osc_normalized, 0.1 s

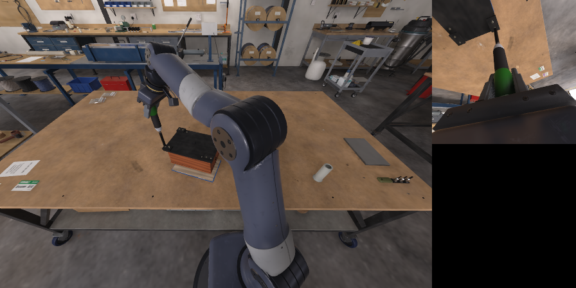R 506 409 384, 16 47 -87, -94 34 1, 35. Base. Head 0 45. Camera 22 155 697, 70 0 -71, 0 -100 0

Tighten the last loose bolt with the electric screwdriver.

[-0.010, -0.023, 0.032, 0.000, 0.000, 0.000, 0.99, 0.000, 0.000, 0.000, 0.000, 0.000]
